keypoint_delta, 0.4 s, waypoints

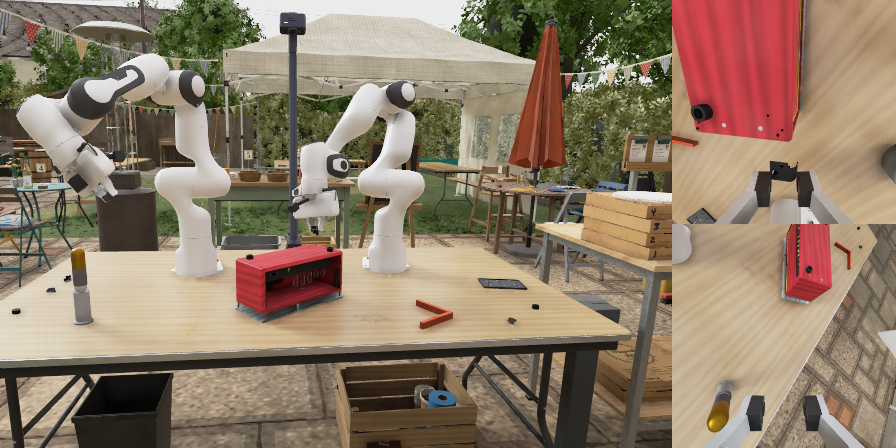R -589 171 1199, 60 79 11, 65 -40 -64, 32. L -60 314 1520, 6 97 -22, -68 21 71, 21. Camera 1281, 0 19 98, 100 -2 0

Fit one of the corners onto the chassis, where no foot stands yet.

R366486526441526483458536499 L500500499503499498497501504
